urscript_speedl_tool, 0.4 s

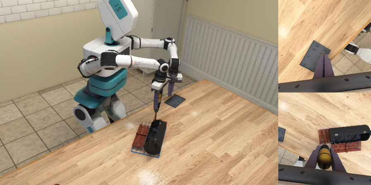R 162 904 1251, 0 100 0, -48 0 -88, 36. L 280 1019 1534, 0 100 4, -100 0 -2, 2. Base. Camera 1094, 3 55 83, 100 -6 0

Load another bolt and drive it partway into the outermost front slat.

speedl(in_tool([-0.025, -0.053, -0.090, 0.00, 0.00, 0.00]), a=5) # right
rq_move(203) # right
speedl(in_tool([0.071, 0.048, -0.040, -0.02, 0.36, 0.58]), a=5) # left
rq_move(255) # left
set_base([0.000, 0.000, 0.000])
